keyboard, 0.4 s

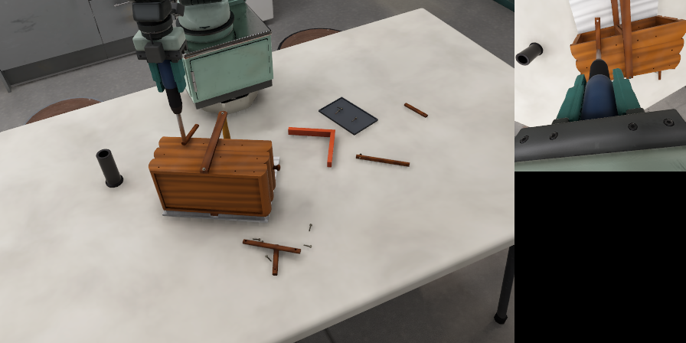R -234 602 887, 3 100 -6, 98 -4 -18, 35. Camera 920, -5 70 71, 100 8 0

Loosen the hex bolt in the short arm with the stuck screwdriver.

> d2 r1 j2 x35
